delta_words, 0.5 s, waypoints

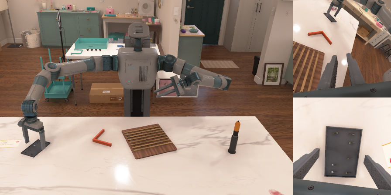R -648 981 1278, -4 100 0, -91 -4 41, 117. L 88 747 1532, -91 42 -3, -32 -65 69, 24. Base. Camera 1775, 1 45 89, 100 -3 0

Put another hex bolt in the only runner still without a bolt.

R right 9 up 21 near 13 tipnear 1 cw 25 tipleft 20 close 78 L right 0 tipaway 0 B500500500
